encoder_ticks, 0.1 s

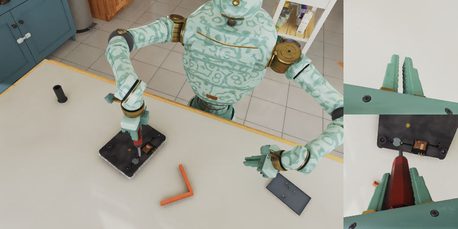R joints 119 23 -94 65 -119 120 81, 625 -166 994, -1 0 -100, -98 -18 1, 30. L joints 78 62 -68 100 -91 90 -91, 489 235 858, -13 -63 -77, -99 10 8, 8. Torso joints 212. Base. Camera 1017 98 1671, -59 -21 -78, -39 92 4
3397,2313,979,2793,692,3415,2973,30,2931,2759,1274,3181,1009,3073,1015,8,212,0,0,2048

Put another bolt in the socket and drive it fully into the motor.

3380,2302,967,2726,690,3393,2927,20,2982,2806,1237,3185,909,3146,996,9,212,0,0,2048
